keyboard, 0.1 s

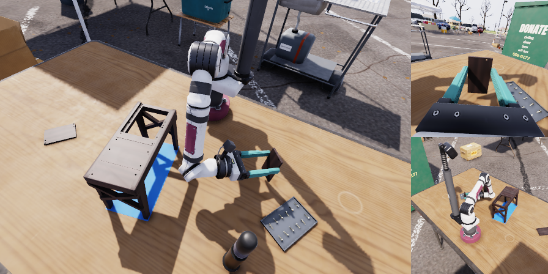R 231 512 351, 97 10 21, 21 -3 -98, 54. Camera 619, 5 76 65, 100 -7 0

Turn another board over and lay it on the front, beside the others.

> a16 r15 s5 k2 j4 x7
